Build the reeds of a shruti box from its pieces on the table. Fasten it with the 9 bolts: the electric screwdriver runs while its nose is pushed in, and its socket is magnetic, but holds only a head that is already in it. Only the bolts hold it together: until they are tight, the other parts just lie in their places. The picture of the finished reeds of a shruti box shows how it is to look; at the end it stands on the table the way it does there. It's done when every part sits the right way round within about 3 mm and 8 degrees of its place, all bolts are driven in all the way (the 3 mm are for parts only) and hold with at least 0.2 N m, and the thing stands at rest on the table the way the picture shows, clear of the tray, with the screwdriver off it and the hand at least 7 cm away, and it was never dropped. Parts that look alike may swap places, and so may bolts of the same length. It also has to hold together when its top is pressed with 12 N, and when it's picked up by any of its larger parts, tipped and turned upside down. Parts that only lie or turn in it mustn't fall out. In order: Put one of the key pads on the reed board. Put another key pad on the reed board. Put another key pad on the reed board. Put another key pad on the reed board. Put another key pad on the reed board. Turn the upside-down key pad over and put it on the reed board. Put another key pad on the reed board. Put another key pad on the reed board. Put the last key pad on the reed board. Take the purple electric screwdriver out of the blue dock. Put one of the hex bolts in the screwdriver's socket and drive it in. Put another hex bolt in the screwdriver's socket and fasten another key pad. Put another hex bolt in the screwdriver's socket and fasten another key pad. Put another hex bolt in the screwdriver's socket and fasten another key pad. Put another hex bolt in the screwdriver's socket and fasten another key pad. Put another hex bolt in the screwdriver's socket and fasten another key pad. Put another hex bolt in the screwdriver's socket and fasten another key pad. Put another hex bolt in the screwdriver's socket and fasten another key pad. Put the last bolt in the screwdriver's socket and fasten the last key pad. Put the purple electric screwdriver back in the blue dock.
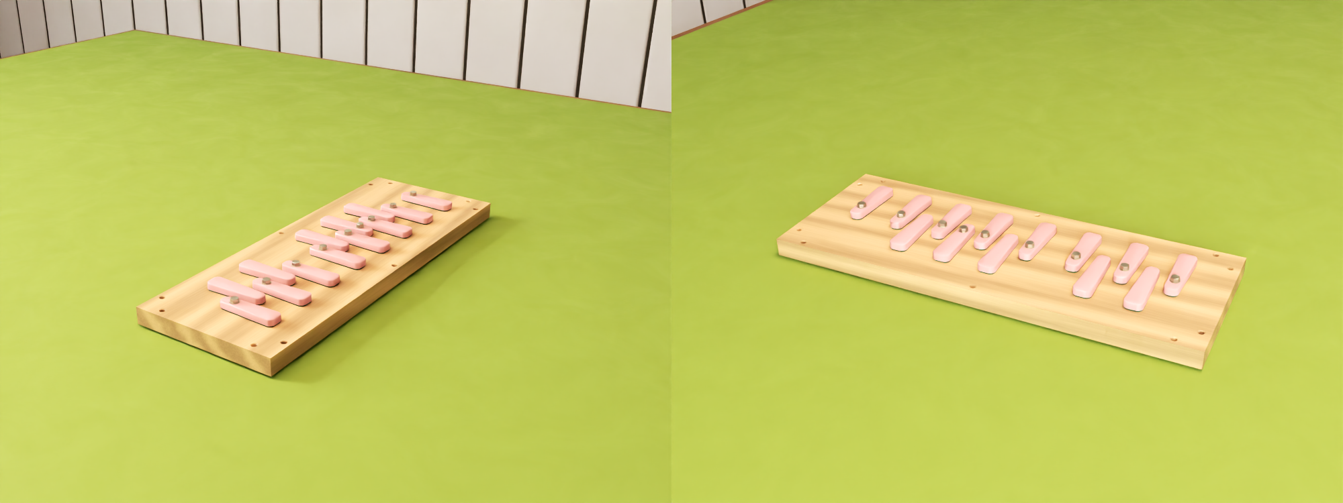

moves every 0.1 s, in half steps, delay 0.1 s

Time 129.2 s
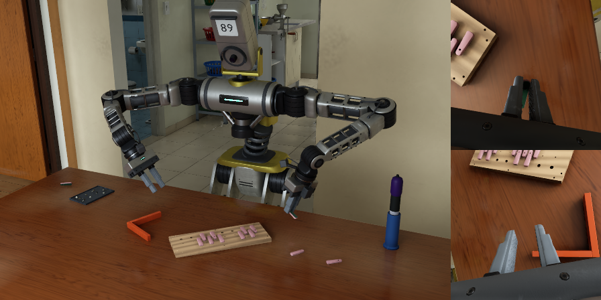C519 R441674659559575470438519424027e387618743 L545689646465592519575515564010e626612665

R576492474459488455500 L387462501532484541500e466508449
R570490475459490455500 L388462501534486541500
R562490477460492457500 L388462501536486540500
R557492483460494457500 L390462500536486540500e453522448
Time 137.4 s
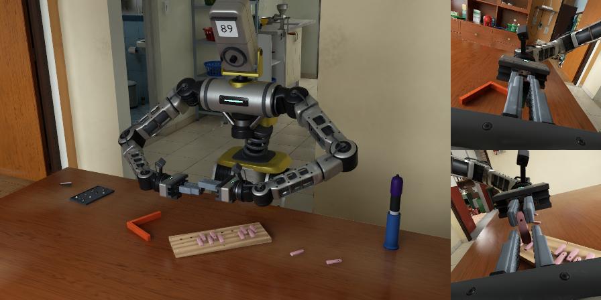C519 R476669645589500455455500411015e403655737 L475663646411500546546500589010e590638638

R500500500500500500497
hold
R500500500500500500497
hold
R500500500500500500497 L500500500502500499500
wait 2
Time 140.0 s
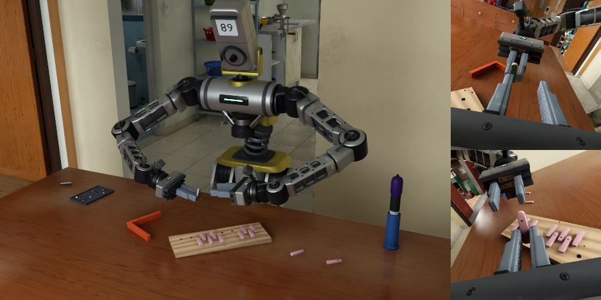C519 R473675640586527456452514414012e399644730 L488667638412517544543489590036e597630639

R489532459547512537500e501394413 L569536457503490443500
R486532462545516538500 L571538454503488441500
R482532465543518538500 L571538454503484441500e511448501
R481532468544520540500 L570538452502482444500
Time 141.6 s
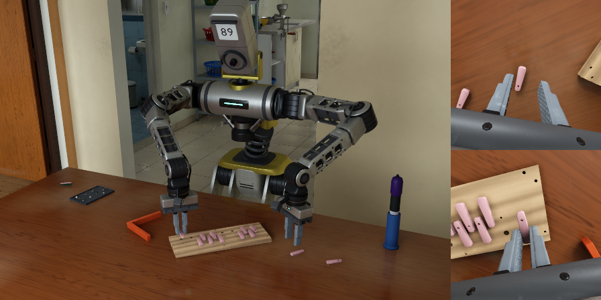C519 R459694620500600500404501471012e437608681 L547694602498600501451498587036e601607639

L502502499
hold
R500500500
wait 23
R500504500 L500508500500502500497
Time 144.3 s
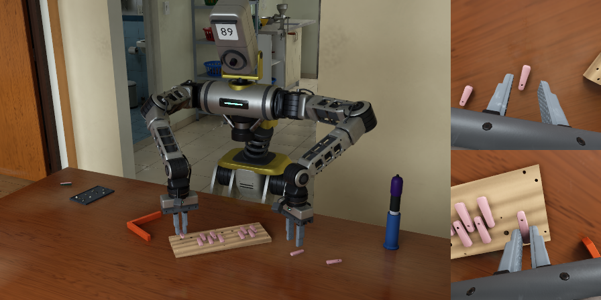C519 R460694620501600500404501471012e437609681 L547694601500600500450500587036e601607639

R500508500 L499520498e497518497
R500514500e496516501 L501534498502504499497
R501518502 L502542499502504499500
R501520502 L500536500e492518494
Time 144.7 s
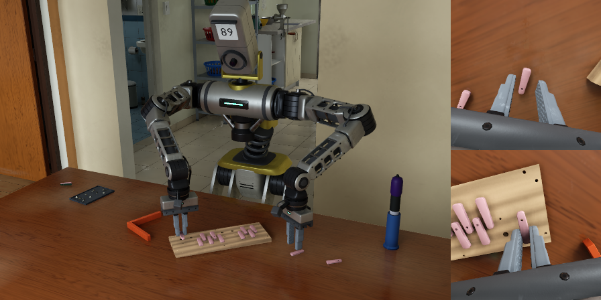C519 R460696620501600500404501471012e437610681 L548698601500600501452499588030e600610638

R500520500 L500526500
R500514500 L499514498
R500510500
R500508500
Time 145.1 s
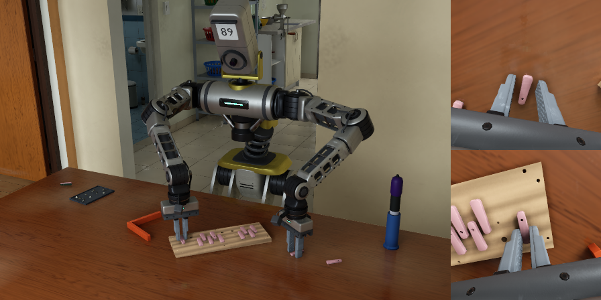C519 R460700620501600500404501471012e437613681 L548704601500600501453499588030e598613637

hold
hold
L500500500500500500497
hold
L499500498500500500497
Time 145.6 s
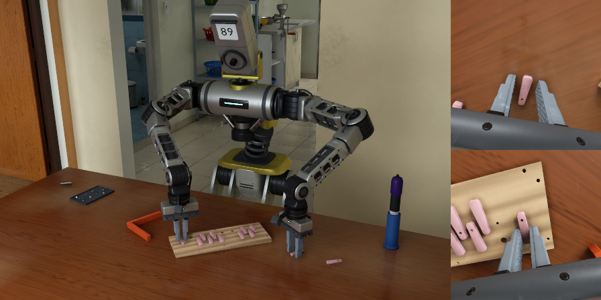C519 R460700620501600500404501471012e438614681 L547704601500600501453499588029e598613637

L499500498500500500497
L500500500500500500497
L500500500500500500497
L500500500500500500497
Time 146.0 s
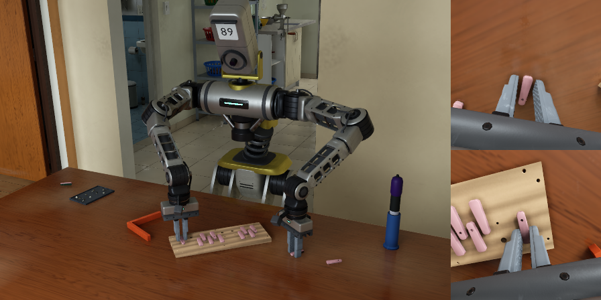C519 R460700620501600500404501471012e438614681 L548704601500600501453499588023e598613637

L500500500500500500497
L500502500500500500497
L500502500500500500497
L500500500500500500497
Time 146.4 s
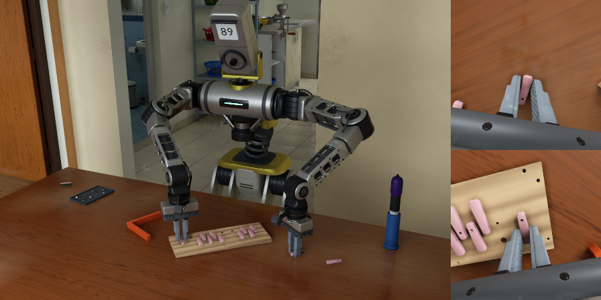C519 R460700620501600500404501471012e438614681 L548704601500600500453500588017e598613637

L500500500500500500497
L499500498500500500497
hold
R500504500500500500507 L498500501500500500497
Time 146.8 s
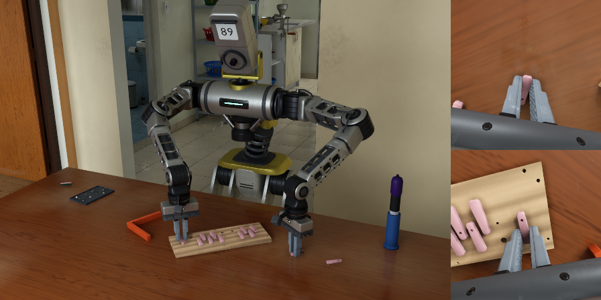C519 R460700620501600500404501471012e438614681 L548704601500600500453500588013e598613637

hold
L500500500
hold
hold
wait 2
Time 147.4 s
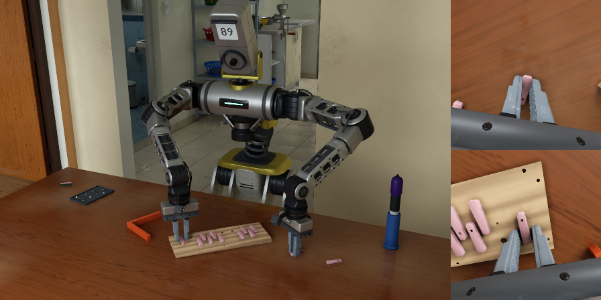C519 R460700620500600500404500471019e438614681 L547704601500600500453500588012e598613637

hold
hold
hold
hold
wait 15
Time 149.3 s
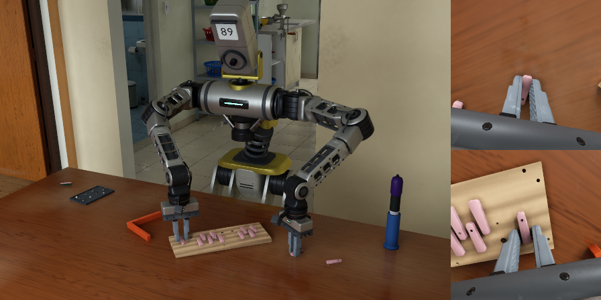C519 R460700620500600500404500471019e438614681 L547704601500600500453500588012e598613637

hold
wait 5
R502496499 L500494500
R500488500 L499486498
R494476502 L496474499500504500500
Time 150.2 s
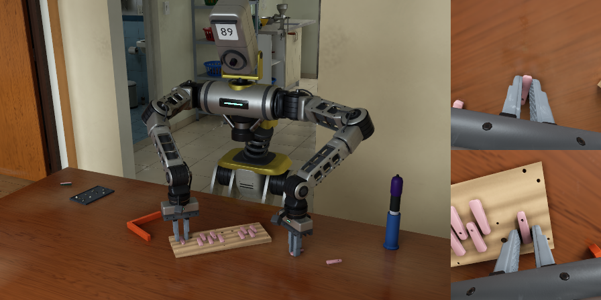C519 R460700620500600500404501471019e438614681 L547703601500600500453500588012e599613637

R487466506500498500500 L490464503500508500500
R466466513500492500500 L477462508500520500500
R443476526500488500500 L460466515500534500500
R422486533500484500500 L446474521500548500500
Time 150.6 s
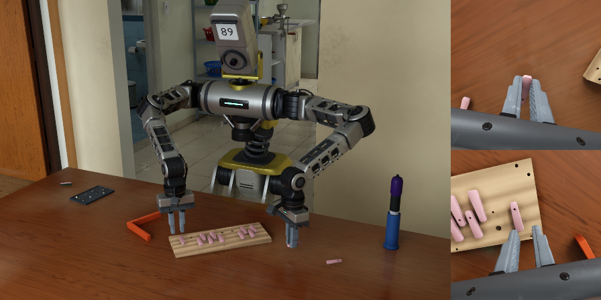C519 R455694622500600500405500467019e433609682 L544696602500600500462500593012e599610637

R411492540500480500500 L436480523500556500500
R408494543500480500500 L432486524500558500500
R407496546500480500517 L431488527500558500500
R408498550502480499500e432498555 L434490530500558500500
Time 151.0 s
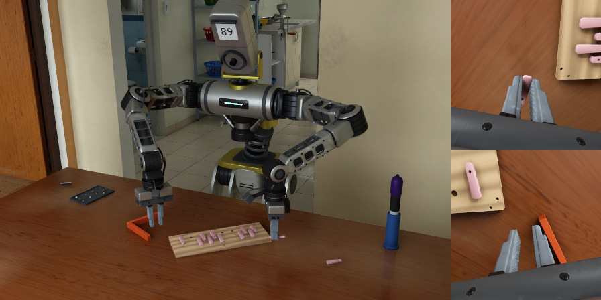C519 R436692631500600500411500455019e419604691 L530692607500600500502500600012e593609634

R411498553502480499500 L436492532500558500500
R413498554500480500500e437508565 L437496534500556500500
R414498556500480500500 L439500535501556502500
R414498556500482500500 L439500535501558502500
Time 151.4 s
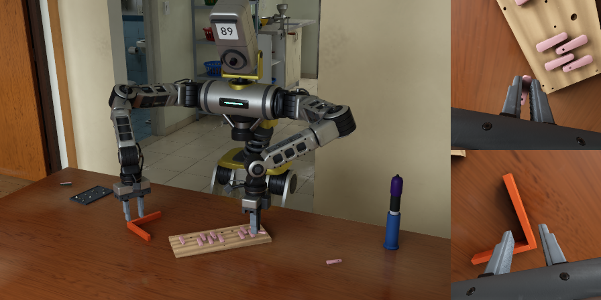C519 R417691642501600500419500442036e405604703 L517691614500600500544500590012e583608630

R416498558501482502500 L439502535500558500500
R418500559502482501500 L441506536500558500500
R420498559502482499500 L441508536500558500500
R425498559500482500500e469516568 L443512536500556500500e442502493
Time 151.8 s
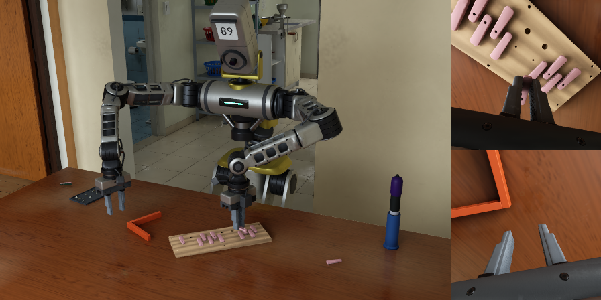C519 R399691655500600500428501431036e395604717 L504692622500600500578500563012e572609627

R427500561500482500500 L445514535500552500500
R428502565500482500500 L458512528501542502500
R430498564500482500500 L472508520501528502500
R433498568500482500500 L486504510500514500500
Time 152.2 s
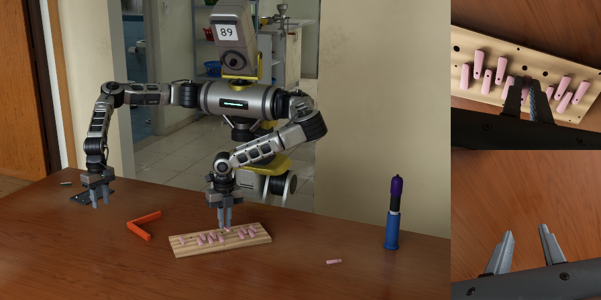C519 R384691668501600500438500422036e389607732 L494694628500600500594500533012e561610626

R434500569501482502500 L495502503
R434502571501482502500
R434502571502482499500
R437502573502482499500
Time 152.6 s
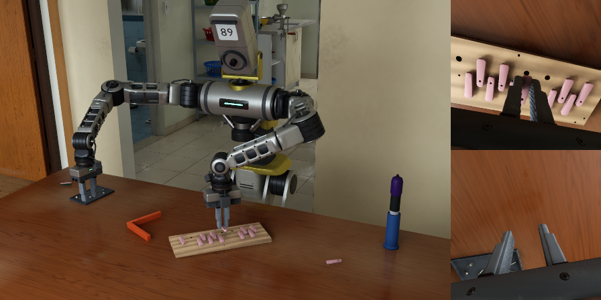C519 R370691683500600500449500414036e387608746 L493695629500600500596500529012e559610626

R439504574500482500500
R438504579500482500500
R437504583500480500500
R440504584501480502500
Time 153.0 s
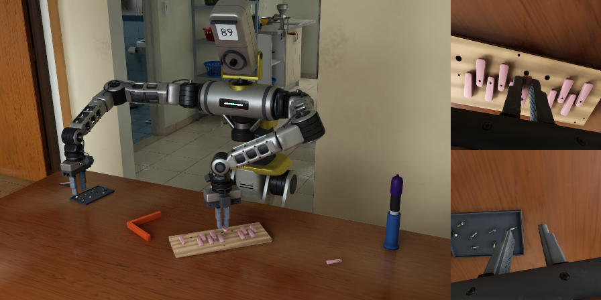C519 R356691699501600500461500408036e387611758 L493695629500600500596500529012e559610626

R442502586501480502500
R442504586500480500500
R444506585500480500500
R449506586502480499500
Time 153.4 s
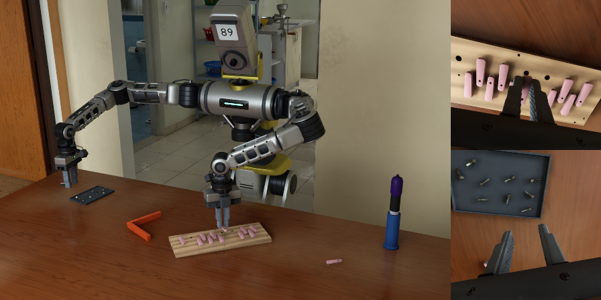C519 R344692718500600500475500403036e388613768 L493695629500600500596500529012e559610626

R452506590502480501500
R453506587501480502500
R458508584500482500500
R468508565500486500500
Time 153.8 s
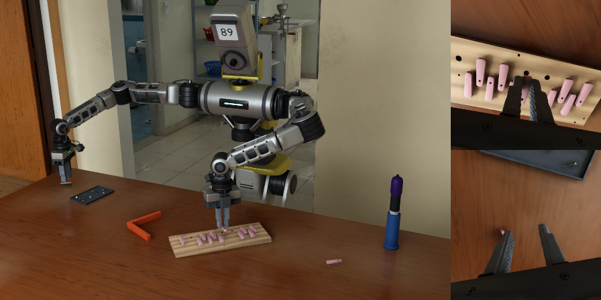C519 R334694736500600500489500401036e390614774 L493695629500600500596500529012e559610626

R478506543500490500500
R487502522
R494500510501498502500
hold
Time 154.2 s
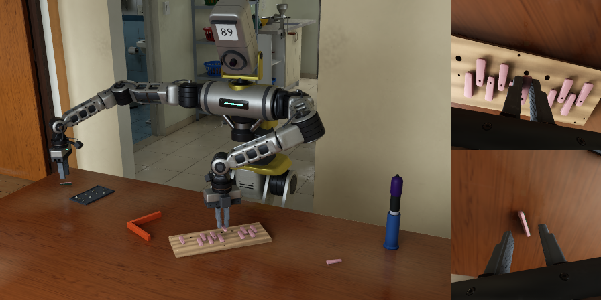C519 R329695745500600500495500400036e390615775 L493695629500600500596500529012e559610626

hold
hold
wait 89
R502502499500500500497 L500502500
R508512498500496500500 L500506500500502500500
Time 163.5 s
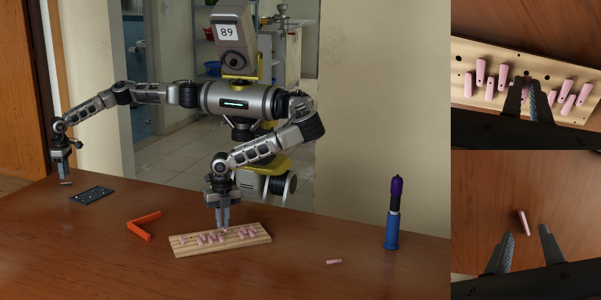C519 R329694745500600500496500400036e390615775 L493695629500600500596500529012e559610626

R512522499500494500497 L500512500
R512530499500494500500 L499516502
R510532499500494500497 L499520502
R507526496 L500518500
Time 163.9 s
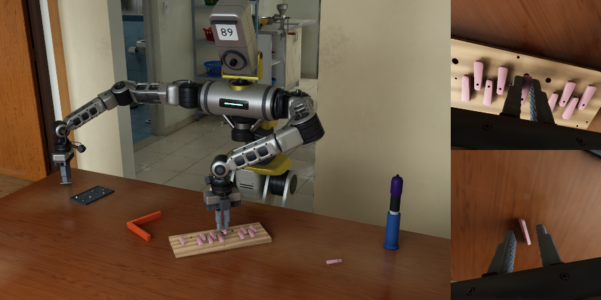C519 R332699745500600500500500400027e391616776 L492697630500600500596500528012e558612626

R503516495 L500516500
R500506492 L500512500
R499500490 L500508500
R501498487 L500504500
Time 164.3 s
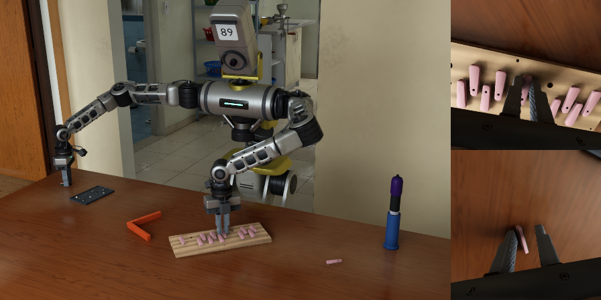C519 R332702743500600500501500400027e390616774 L492700630500600500596500528012e557614626

R501498489500500500509 L500502500500500500507
R499494496
R499488504
R499484511
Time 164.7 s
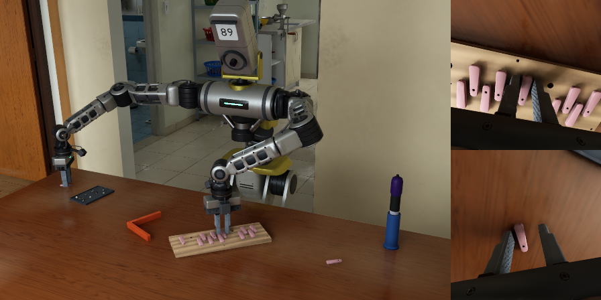C519 R332701742500600500501500400036e390616773 L492701630500600500596500528019e557614626

R499484511
R500490506
R501498502
hold
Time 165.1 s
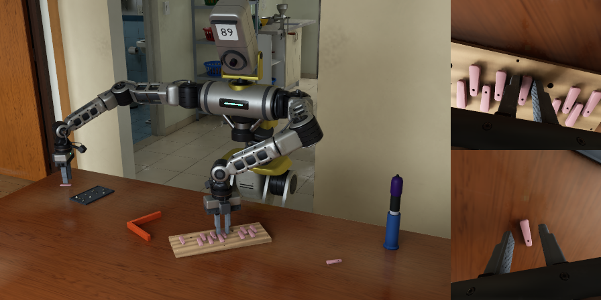C519 R332699743500600500501500400036e391616776 L492701630500600500596500528019e557614626

hold
hold
hold
hold
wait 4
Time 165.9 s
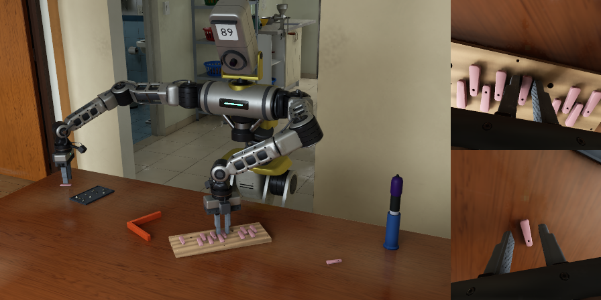C519 R332699744500600500501500400036e391616776 L492701630500600500596500528019e557614626

hold
hold
hold
hold
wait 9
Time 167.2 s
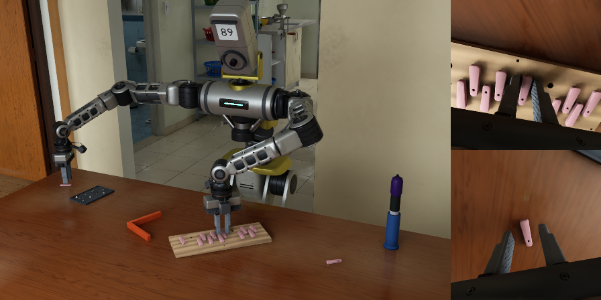C519 R332699744500600500501500400036e391616776 L492701630500600500596500528019e557614626

hold
hold
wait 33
R500500500500500500497
R500506500500502500500 L500496500
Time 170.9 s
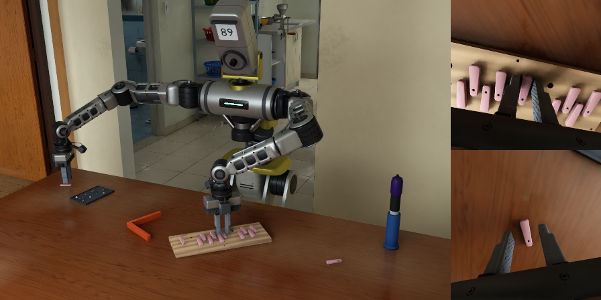C519 R332699744500600500501500400036e391616776 L492701630500600500596500528019e557614626

R500512500500504500497 L502486499
R502520499 L505472497500498500500
R502522499500502500500 L510464491500494500500
R500518500 L529466476500482500500
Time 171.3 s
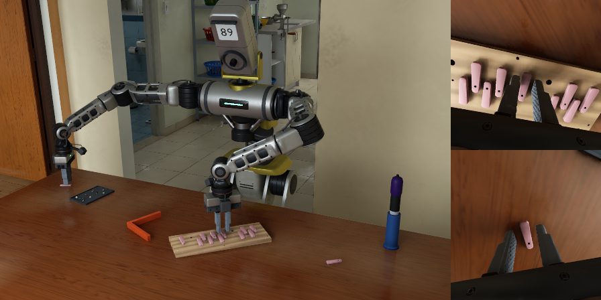C519 R332701744500600500499500400030e390616775 L493698629500600500596500529019e559612626

R500512500 L549472460500468500517
R500506500 L570482450500458500500
R500502500500500500497 L579488446500454500500e571488510
L584494442500452500500
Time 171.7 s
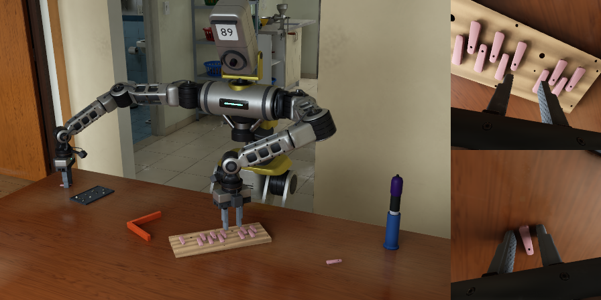C519 R332704744500600500498500400030e390617773 L502691622500600500588500548036e569609627

R500502500500500500497 L586496442500450500500
L589498445501450498500
R500500500500500500497 L589498447499452498500
L590500449500452500500
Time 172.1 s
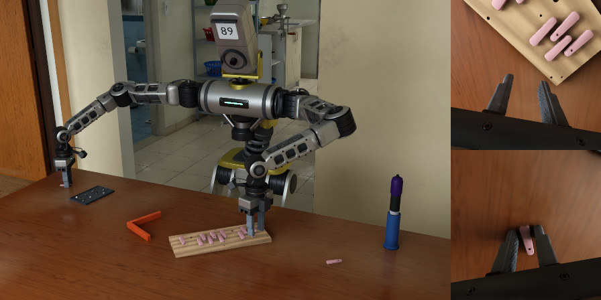C519 R332704744500600500498500400024e390616773 L521690610500600501565500576036e584608631

R500500500500500500497 L593502452500452500500e557500526
Re500504500 L596502456500452500500
R499502498500500500497 L596504458499452498500
L597508462499452498500
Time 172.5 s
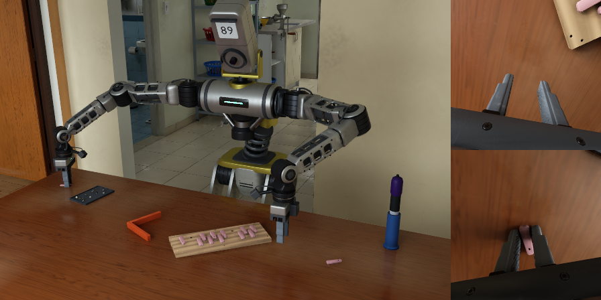C519 R332704743500600500498500400018e390616773 L541690599499600500534500594036e597609636

R500500500500500500497 L595508462500452500500e536502526
L596510466500452500500
R500500500500500500497 L591512469499456498500
L571512479499466498500
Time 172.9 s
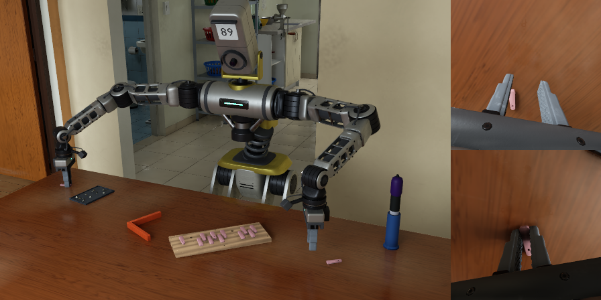C519 R332704744500600500498500400013e390617773 L561692591499600501498499600036e605610642

R500502500500500500497 L546508488500476500500
L523502494
hold
hold
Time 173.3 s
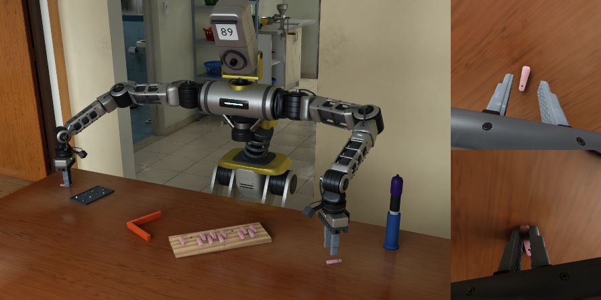C519 R332704744500600500498500400012e390617773 L573694588499600501480499598036e609612644

L500500500
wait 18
R500500500 L500504500500498500497
R500492500 L500516500
R499482498 L500528500500500500497
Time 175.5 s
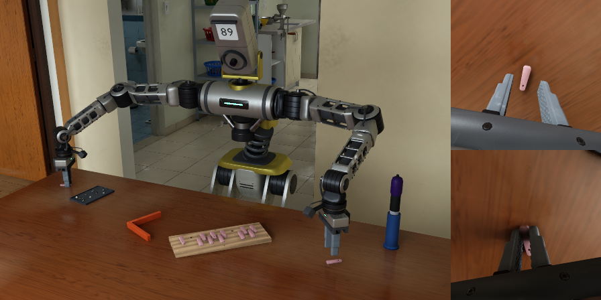C519 R332704744500600500498500400012e390617773 L573694588500600501480499598033e608612644

R502470493500498500500 L500538500
R510464483500494500500 L500540500
R520468459500486500500 L500532500
R532474435500480500500 L500520500
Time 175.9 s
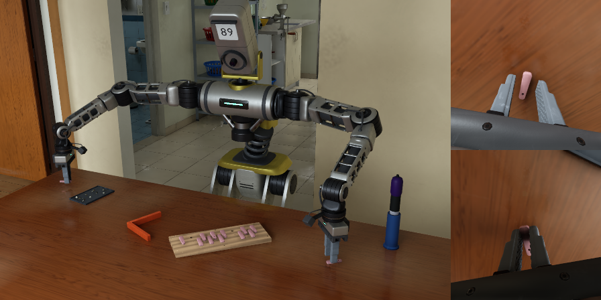C519 R333699742500600500500500400012e391616776 L573702588500600501480499598030e606614642

R543482420500474500500 L500510500
R549486412499470498500 L500502500500500500497
R552490409499468498500
R554492409500468500500e490492461 L500500500500500500497
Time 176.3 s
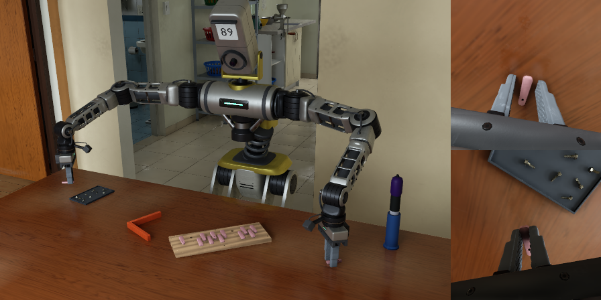C519 R342694726500600500519500402012e390615774 L573704588500600501480499598027e606615642

R557494412500470500500
R560494416500470500500 L500500500500500500497
R561494419500470500500
R561492419499472498500e491492453 L500500500500500500497
